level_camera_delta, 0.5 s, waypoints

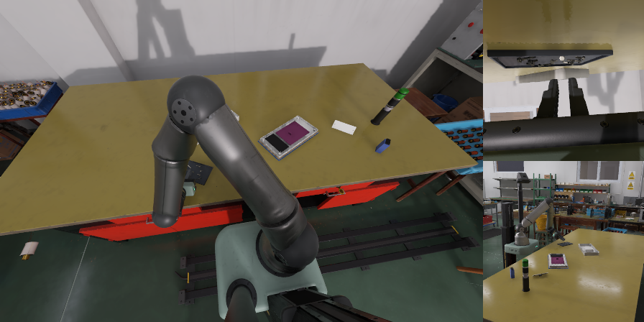R -232 596 337, -1 44 90, -100 0 -1, 13. Base. Camera 643, 0 83 55, 100 0 0

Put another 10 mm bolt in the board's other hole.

R499533499500500500500 B500500500
